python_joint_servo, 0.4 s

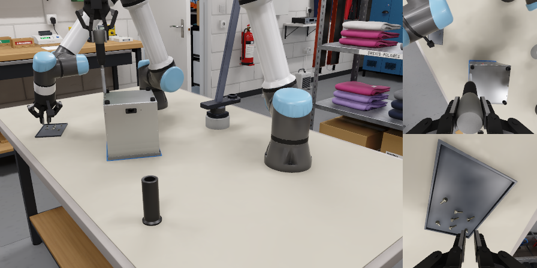R joints 0 21 117 137 117 95, 570 -400 808, -2 -45 -89, 100 -9 2, 15. L joints 40 18 63 81 90 107, 447 -78 1152, 1 0 -100, -92 39 -1, 34. Camera 964 1124 1275, -58 -74 -35, -79 62 0
right.servo_j([-0.007, 0.375, 2.045, 2.395, 2.042, 1.666])
right.gripper.move(0.015)
left.servo_j([0.699, 0.306, 1.104, 1.417, 1.576, 1.866])
left.gripper.move(0.034)

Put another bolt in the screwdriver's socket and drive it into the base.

right.servo_j([-0.049, 0.308, 2.123, 2.520, 1.908, 1.132])
left.servo_j([0.699, 0.305, 1.105, 1.418, 1.577, 1.866])
left.gripper.move(0.024)
